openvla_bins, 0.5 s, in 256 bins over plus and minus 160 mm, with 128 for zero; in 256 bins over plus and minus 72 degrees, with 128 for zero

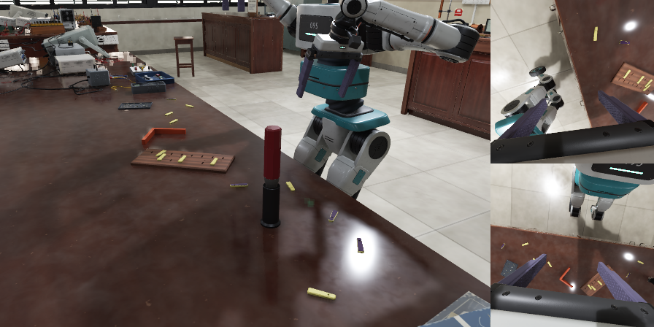R -44 -567 1379, 0 91 40, 44 36 -82, 128. L 224 -209 1112, -17 74 65, -95 6 -31, 128. Base. Camera 489, 0 -91 -40

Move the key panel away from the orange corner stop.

128 128 128 128 128 128 255 114 136 134 116 127 116 255 128 128 128
